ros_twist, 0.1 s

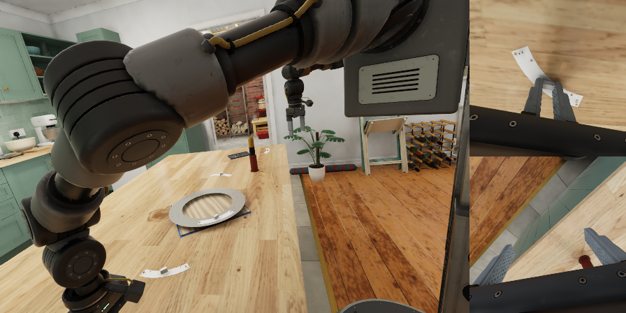R 510 -334 205, 0 0 -100, 0 100 0, 110. L 397 658 16, 0 0 -100, -40 92 0, 17. Base. Camera -26 692 440, 67 -69 -28, -74 -66 -15

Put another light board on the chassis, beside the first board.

right_twist: {linear: {x: 0.000, y: 0.000, z: 0.000}, angular: {x: 0.00, y: 0.00, z: 0.00}}
right_gripper: {position: 0.110}
left_twist: {linear: {x: 0.002, y: -0.007, z: 0.054}, angular: {x: -0.01, y: 0.01, z: -0.06}}
left_gripper: {position: 0.000}
cmd_vel: {linear: {x: 0.000, y: 0.000}, angular: {z: 0.00}}
